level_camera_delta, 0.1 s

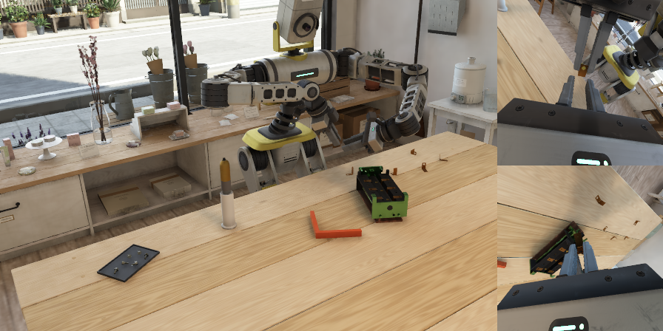R 260 571 1497, 47 87 16, 29 -32 90, 13. L 295 588 1492, -79 45 42, 29 -33 90, 22. Base. Camera 760, -2 40 92, 100 5 0

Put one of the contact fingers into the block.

R500500500500500500487 L493503504501500501500 B500500500
